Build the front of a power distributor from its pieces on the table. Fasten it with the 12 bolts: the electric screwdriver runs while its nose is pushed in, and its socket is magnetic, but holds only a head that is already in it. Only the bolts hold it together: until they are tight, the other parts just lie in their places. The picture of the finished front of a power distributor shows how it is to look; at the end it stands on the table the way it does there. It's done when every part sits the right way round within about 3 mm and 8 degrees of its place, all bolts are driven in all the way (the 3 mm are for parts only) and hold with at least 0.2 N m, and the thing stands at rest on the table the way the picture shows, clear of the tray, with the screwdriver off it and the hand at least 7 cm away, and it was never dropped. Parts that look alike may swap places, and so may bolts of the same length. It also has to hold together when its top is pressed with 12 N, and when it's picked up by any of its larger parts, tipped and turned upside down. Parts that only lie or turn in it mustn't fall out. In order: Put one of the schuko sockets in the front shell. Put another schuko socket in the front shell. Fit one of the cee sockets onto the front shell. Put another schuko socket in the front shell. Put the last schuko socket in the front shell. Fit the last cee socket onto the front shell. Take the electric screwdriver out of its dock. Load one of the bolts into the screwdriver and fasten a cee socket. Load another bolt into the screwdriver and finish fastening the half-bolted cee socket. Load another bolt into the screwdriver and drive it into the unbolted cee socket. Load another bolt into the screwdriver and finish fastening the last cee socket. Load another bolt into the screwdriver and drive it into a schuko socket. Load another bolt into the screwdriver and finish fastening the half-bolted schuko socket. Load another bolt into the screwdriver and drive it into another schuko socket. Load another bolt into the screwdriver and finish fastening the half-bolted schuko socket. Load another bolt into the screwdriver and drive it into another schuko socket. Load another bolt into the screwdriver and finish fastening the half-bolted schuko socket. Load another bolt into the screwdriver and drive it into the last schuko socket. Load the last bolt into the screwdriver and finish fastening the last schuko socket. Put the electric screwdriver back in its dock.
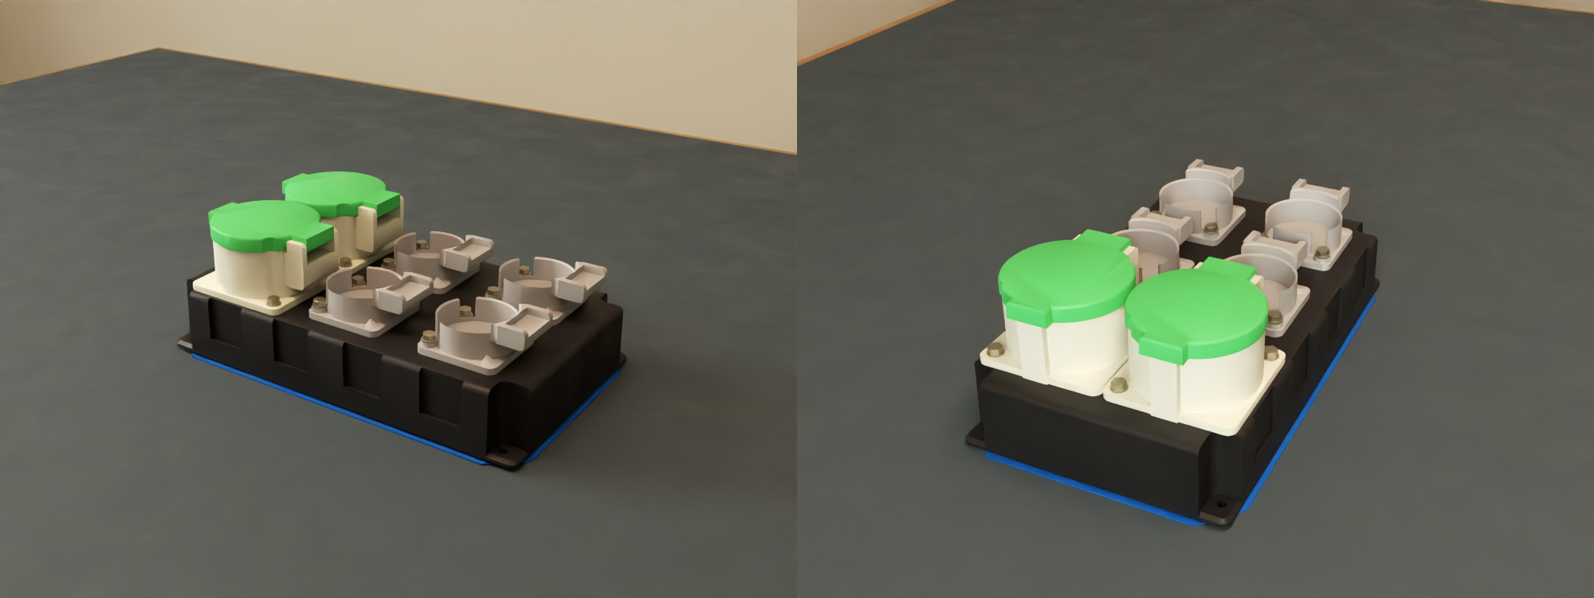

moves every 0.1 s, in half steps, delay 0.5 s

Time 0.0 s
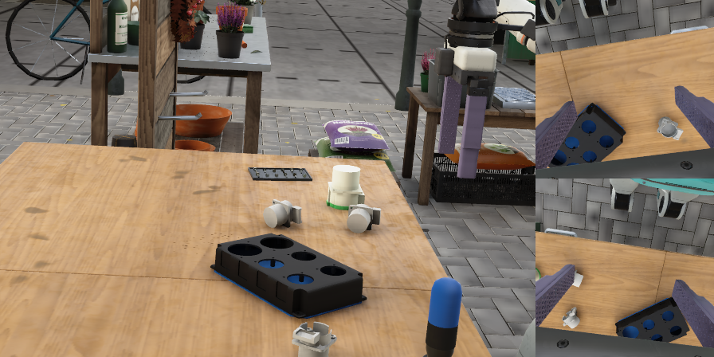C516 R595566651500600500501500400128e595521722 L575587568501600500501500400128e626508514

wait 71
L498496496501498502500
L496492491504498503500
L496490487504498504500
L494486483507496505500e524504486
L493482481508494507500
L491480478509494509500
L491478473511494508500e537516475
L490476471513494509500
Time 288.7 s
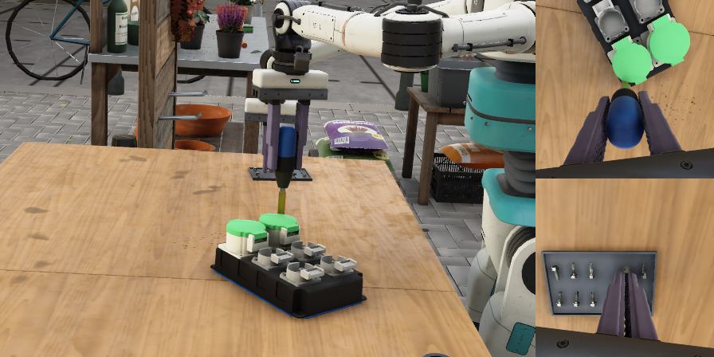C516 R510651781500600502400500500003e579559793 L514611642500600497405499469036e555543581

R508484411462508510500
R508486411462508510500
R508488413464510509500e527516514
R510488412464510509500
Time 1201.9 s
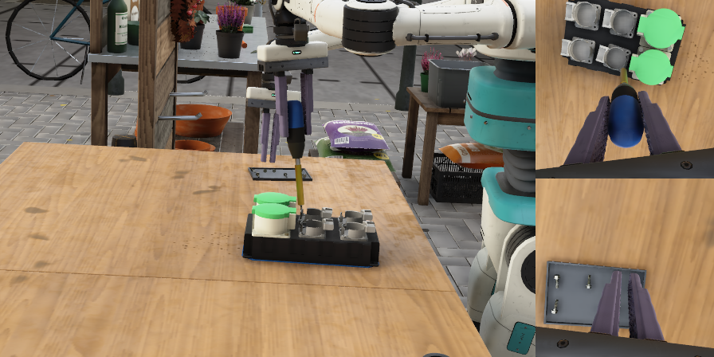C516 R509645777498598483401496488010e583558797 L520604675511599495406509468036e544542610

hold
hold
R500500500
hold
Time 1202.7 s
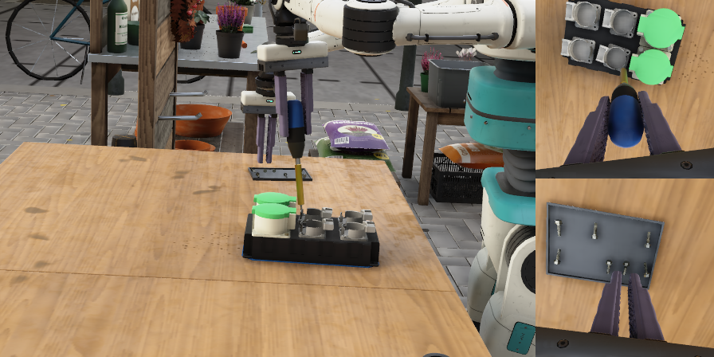C516 R507649792500600503401501484010e579558793 L520603675511599495406509468036e544542610

hold
hold
hold
hold
hold
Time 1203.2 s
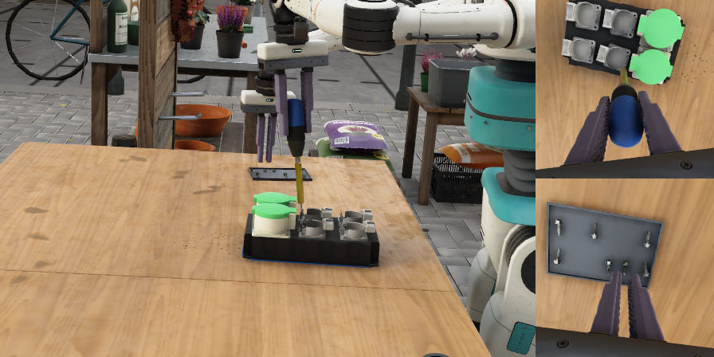C516 R507648792500600503401501484010e579558793 L520603675511599495406509468036e544541610

hold
hold
hold
hold
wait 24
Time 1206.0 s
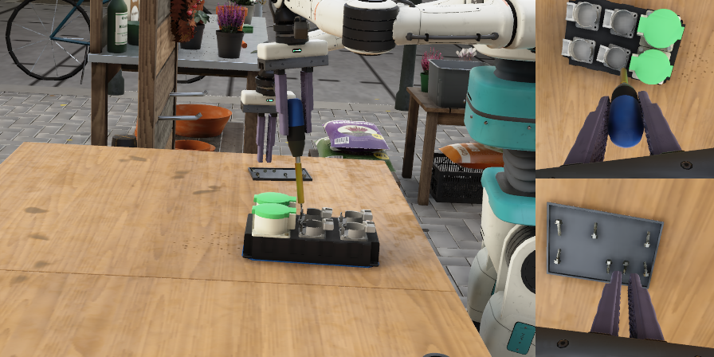C516 R507649792500600503401501484010e579558793 L520603675511599495406509468036e544541610

hold
hold
hold
hold
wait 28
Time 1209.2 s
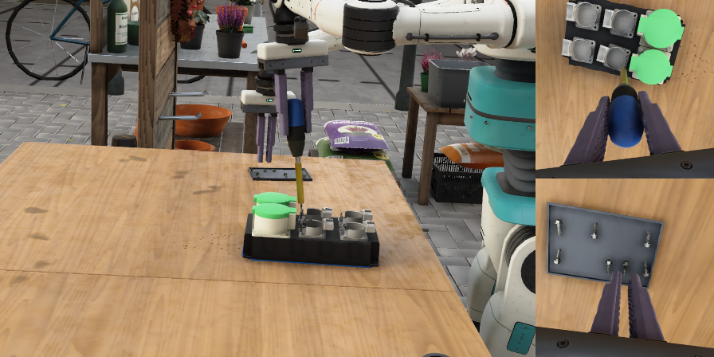C516 R507649792500600503401501484010e579558793 L520603675511599495406509468036e544541610

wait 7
L503500501
R502506499 L505502502
R502514499501498502500 L506502504
R500520500 L504502503
R500520500500498500500 L503502501
R500520500 L500504500
R500514500
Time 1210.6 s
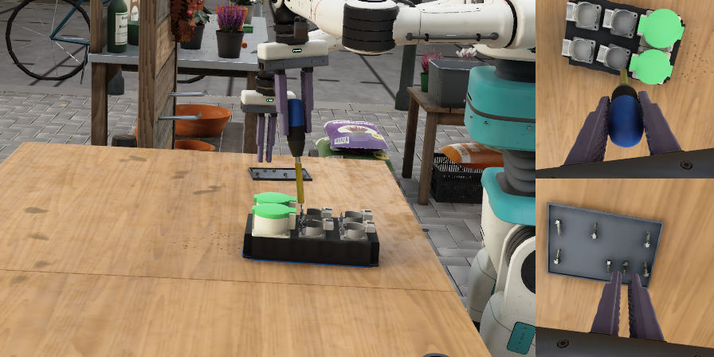C516 R507649792500600503401501484010e579558793 L520603675511599495406509468036e544541610

R500506500 L500500500
R500502500500500500490 L499500503
hold
hold
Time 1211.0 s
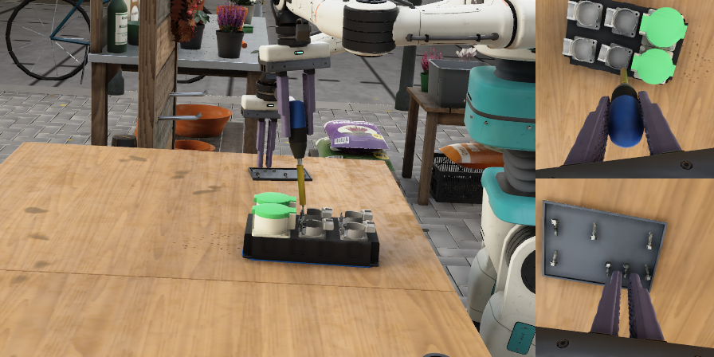C516 R507652792500600503402500482010e579560792 L521604676511599495405509468036e544542610

L500498500503500501500
L504496494506500504500
L513494485512500510500
L522496478517500516500
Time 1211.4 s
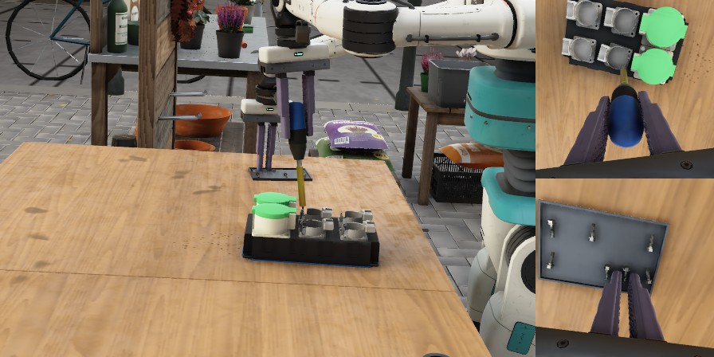C516 R507654792500600503402500482010e578561791 L520604676511599495406509468036e544542610

L525498474520500517500
L521498479515500513500
R500500500 L511498490507500505500
L504498498
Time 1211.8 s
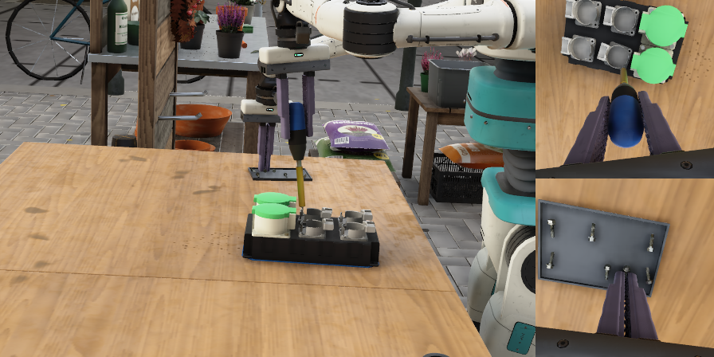C516 R507654792500600503402500482003e578561791 L521605675510600497405508469036e544543608

hold
hold
hold
hold
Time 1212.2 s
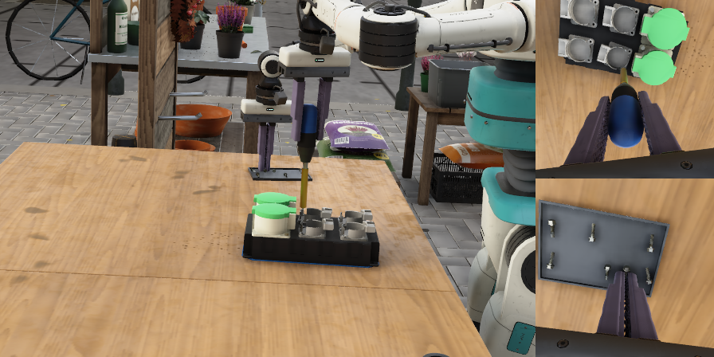C516 R507654792500600503402500482003e578561791 L525604670497599510405501469036e549545592

L499504498
L497514495
L497520495
L500520496
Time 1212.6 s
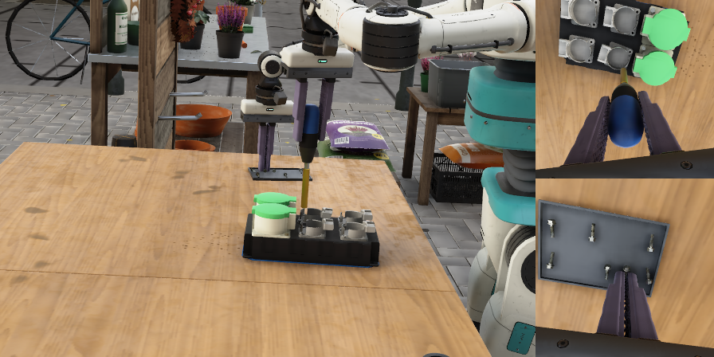C516 R507654792500600503402500482003e578561791 L526604670497599510405501469036e550545591

L503520496
hold
L501514497
hold
hold
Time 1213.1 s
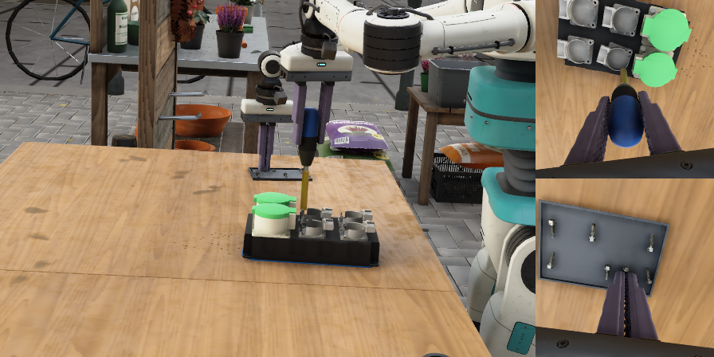C516 R507654792500600503402500482003e578561791 L525606670497599511405501469036e550546591

L503516496e504520498
L504514498500502500500
L504510498
L502504499499500498500
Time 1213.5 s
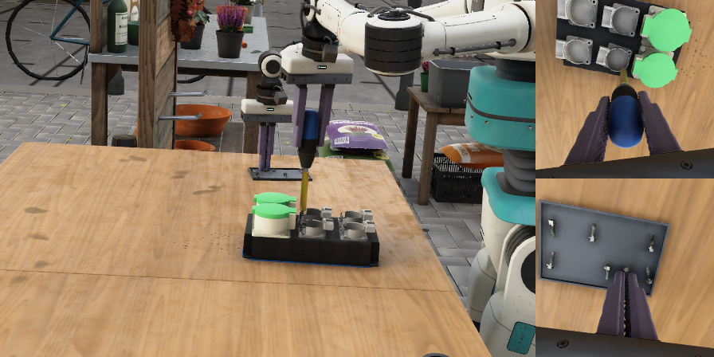C516 R507654792500600503402500482003e578561791 L525607670497599511405500469036e550546590

L500496500
L501486502
L496484506496500497500
L493482512493500495500
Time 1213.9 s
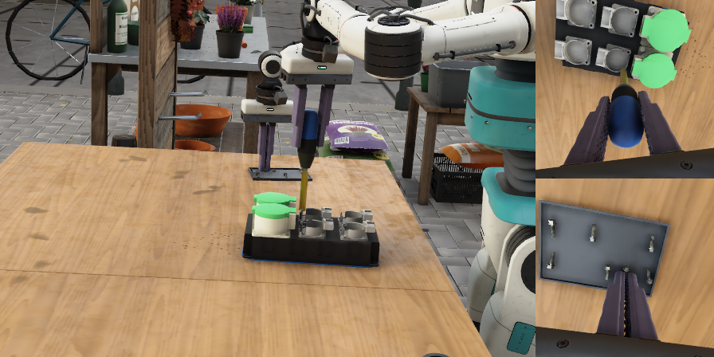C516 R507654792500600503402500482003e578561791 L525607670496599511405500469036e551548591

L485488519488500488500
L480496523483500484500
L480500523484500486500
L485498519487500491500
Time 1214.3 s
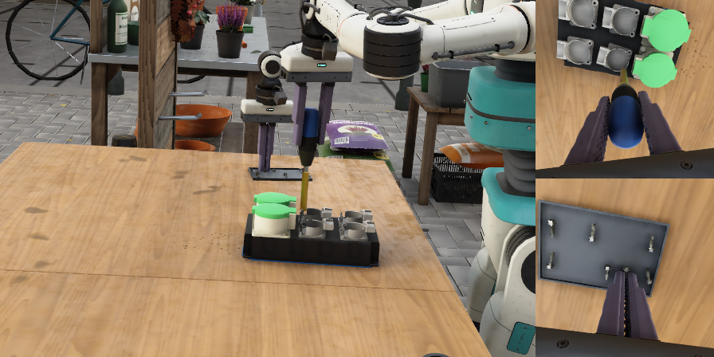C516 R507654792500600503402500482003e578561791 L525606670497599511405501469036e550547591

L491496509
L496498502497500499500
hold
hold
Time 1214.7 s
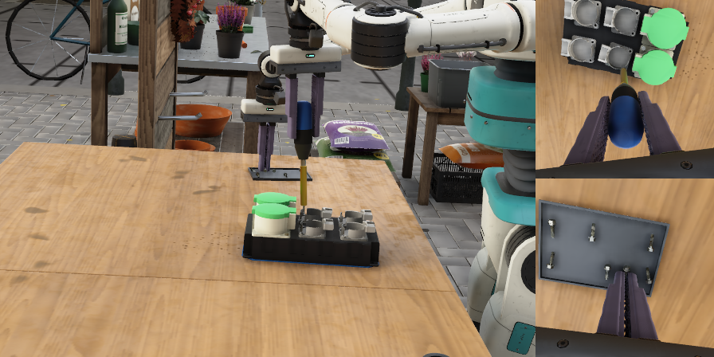C516 R507654792500600503402500482003e578561791 L522604673506600502405507469036e546545602

hold
hold
hold
hold
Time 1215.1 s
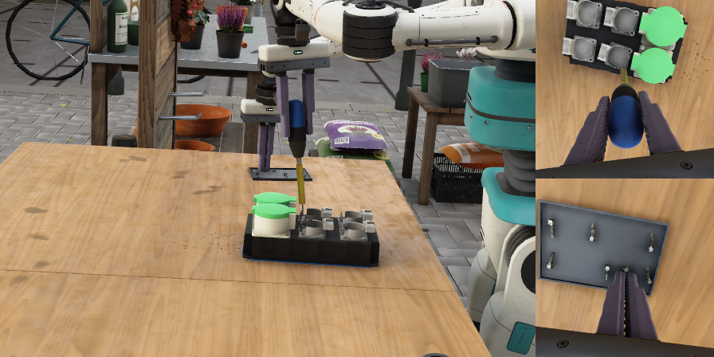C516 R507654792500600503402500482003e578561791 L520604676511599495405509469036e544544610

hold
hold
hold
hold
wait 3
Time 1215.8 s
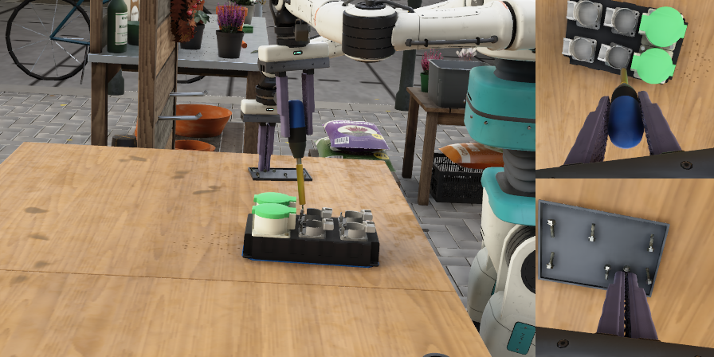C516 R507654792500600503402500482003e578561791 L520604676511599495405509469036e544544610

hold
hold
hold
hold
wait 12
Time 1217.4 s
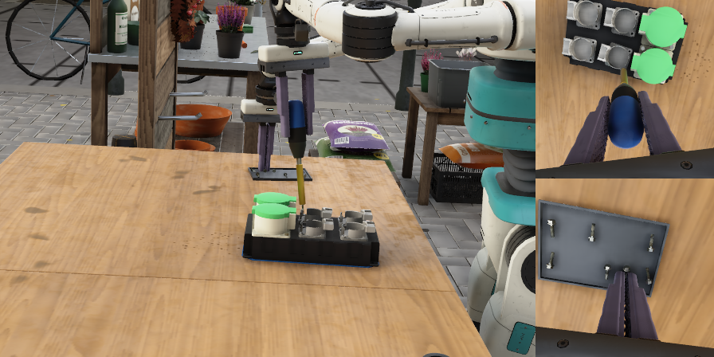C516 R507654792500600503402500482003e578561791 L520604676511599495405509469036e544544610

hold
hold
hold
hold
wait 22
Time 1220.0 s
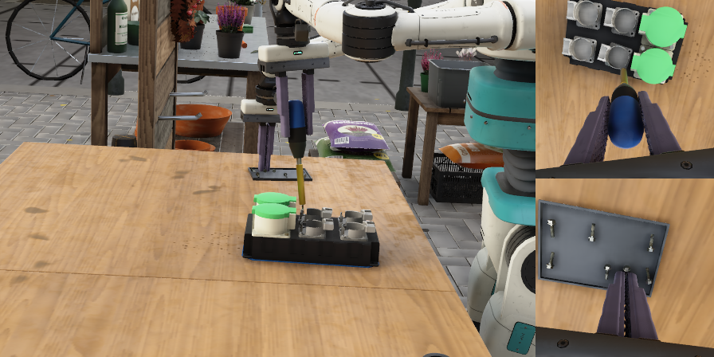C516 R507654792500600503402500482003e578561791 L520604676511599495405509469036e544544610

hold
hold
hold
hold
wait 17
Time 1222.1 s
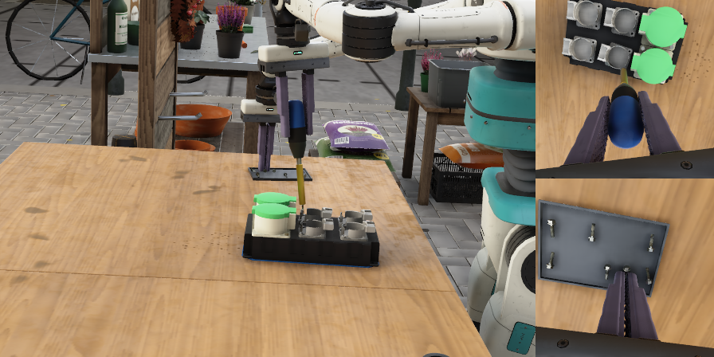C516 R507654792500600503402500482003e578561791 L520604676511599495405509469036e544544610

hold
hold
hold
hold
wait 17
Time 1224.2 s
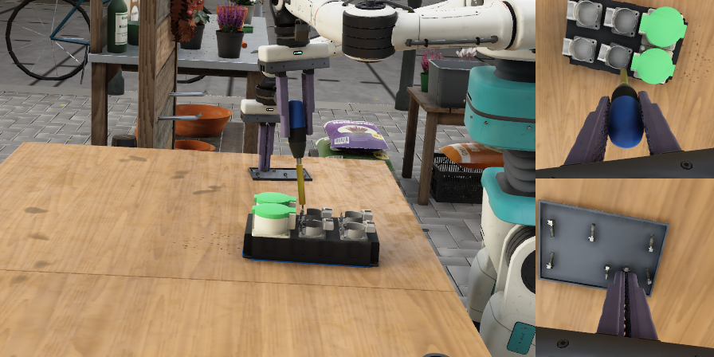C516 R507654792500600503402500482003e578561791 L520604676511599495405509469036e544544610

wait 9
L502500499
L503504496
L500504496502498499500
L499504498
L500502500500500500500
L501502502
L499502503
L499504503
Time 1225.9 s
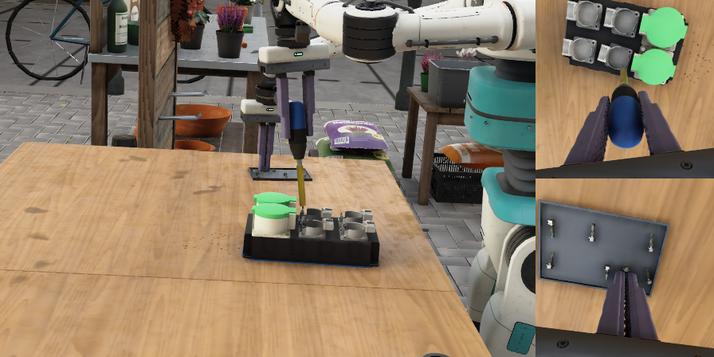C516 R507654792500600503402500482003e578561791 L520605675511599495405509469036e544544610

L500502500503500501500
L503496496504500504500
L510494488510500511500
L519496480516500514500
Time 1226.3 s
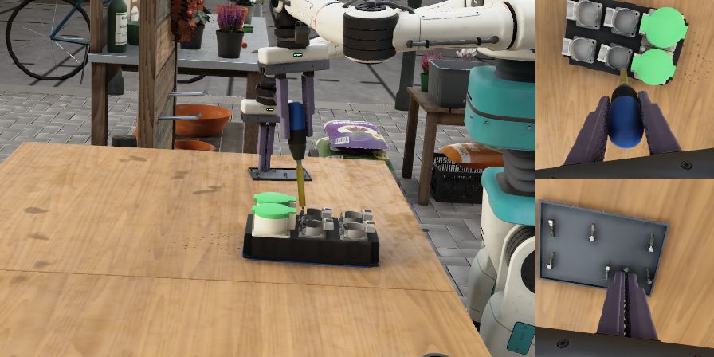C516 R507654792500600503402500482003e578561791 L520605675511599496406509468036e544545610

L523498475520500517500
L522498476519500515500
L513498487511500508500
hold
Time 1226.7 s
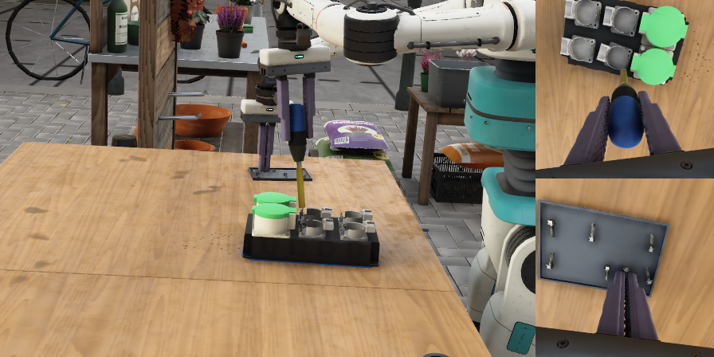C516 R507654792500600503402500482003e578561791 L521605675509600498405508469036e544545608

hold
L500498500
hold
hold
